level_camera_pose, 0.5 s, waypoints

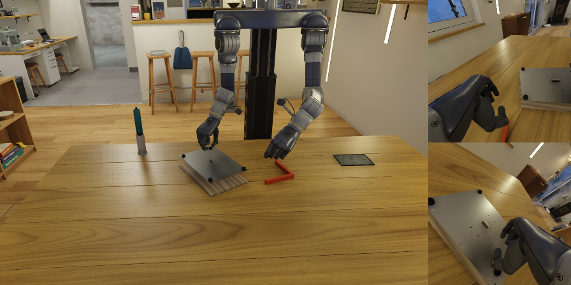R -29 588 1127, -2 100 -2, -63 -3 -77, 14, tips 17 26 106, 17 68 107, 7 43 74, -10 40 66, -21 39 60. L 195 540 973, -41 89 20, 53 6 85, 14, tips 17 -26 106, 17 -67 107, 7 -44 74, -10 -40 66, -22 -39 59. Base. Camera 677, -1 44 90, 100 2 0
R493647532498600498437497423014t500500500i500500500m500500500r500500500l500500500 L549635493459589520553506585014t500500500i500500500m500500500r500500500l500500500 B500500500

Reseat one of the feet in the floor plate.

R490647548498600496473496404014t499500500 L532645500496600496560506580015m500500499
